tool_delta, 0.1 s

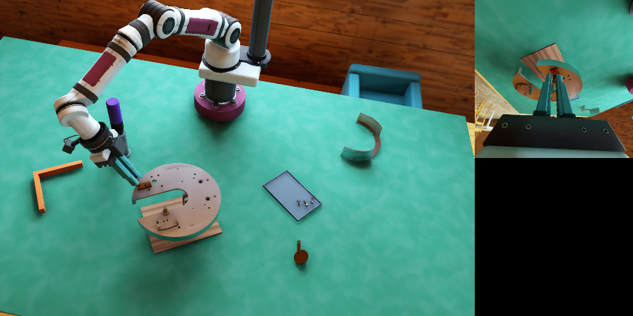R -190 898 651, 45 89 -4, 15 -3 99, 8. Camera 1042, 6 77 63, 100 -7 0

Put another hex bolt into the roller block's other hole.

R500500501499500500492
